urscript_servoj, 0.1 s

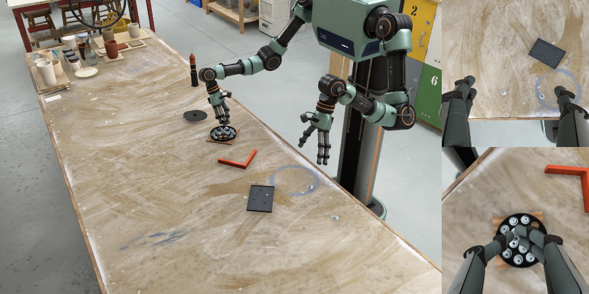R joints 29 13 63 33 -104 -44, 522 -255 76, -17 39 -91, 77 63 12, 3, tips 0 -11 145, 12 7 146, -12 12 147. L joints 12 30 120 25 -108 92, 503 359 257, 36 10 -93, -14 -98 -16, 126, tips 0 75 145, 12 -74 147, -12 -74 147. Torso joints 781. Base. Camera 1275 1287 1108, -35 -75 -57, -89 46 -6
servoj([0.4992, 0.2227, 1.0910, 0.5842, -1.8088, -0.7615]) # right
rq_move(248) # right
set_thumb([0.000, -0.011, 0.145]) # right
set_index([0.012, 0.007, 0.146]) # right
set_middle([-0.012, 0.012, 0.147]) # right
servoj([0.2077, 0.5314, 2.0882, 0.4445, -1.8776, 1.6115]) # left
rq_move(0) # left
set_thumb([0.000, 0.075, 0.145]) # left
set_index([0.012, -0.074, 0.147]) # left
set_middle([-0.012, -0.074, 0.147]) # left
set_torso([0.781])
set_base([0.000, 0.000, 0.0000])

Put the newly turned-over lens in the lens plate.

servoj([0.5052, 0.2067, 1.0823, 0.5854, -1.8028, -0.7569]) # right
rq_move(255) # right
set_thumb([0.000, -0.009, 0.144]) # right
set_middle([-0.012, 0.008, 0.145]) # right
set_base([0.000, 0.000, -0.0002])
